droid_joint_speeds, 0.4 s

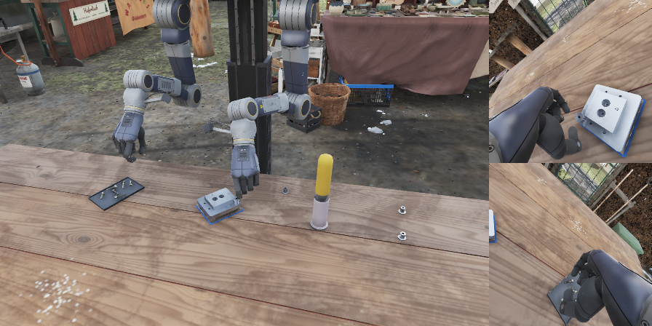R joints 15 -1 -9 115 4 -78 -6, 437 -220 118, 1 0 -100, 100 0 1, 15, tips 17 26 106, 17 68 108, 6 43 74, -10 40 66, -22 39 59. L joints -10 4 -13 99 -22 -73 39, 462 116 57, 1 0 -100, -96 -26 0, 15, tips 17 -25 106, 17 -68 108, 7 -43 74, -10 -40 66, -21 -40 59. Torso joints 619. Base. Camera 1216 359 662, -81 -24 -54, -26 96 -4

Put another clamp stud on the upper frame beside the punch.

[0.00, 0.00, 0.00, 0.00, 0.00, 0.00, 0.00, 0.85, 0.000, 0.000, 0.000, 0.000, 0.000, 0.000, 0.000, 0.000, 0.000, 0.000, 0.000, 0.000, 0.000, 0.000, 0.000, 0.19, -0.51, 0.20, 0.53, 0.07, 0.08, -0.31, 0.84, 0.000, 0.000, 0.000, 0.000, 0.000, 0.000, 0.000, 0.000, 0.000, 0.000, 0.000, 0.000, 0.000, 0.000, 0.000, 0.000, 0.000, 0.000, 0.000]
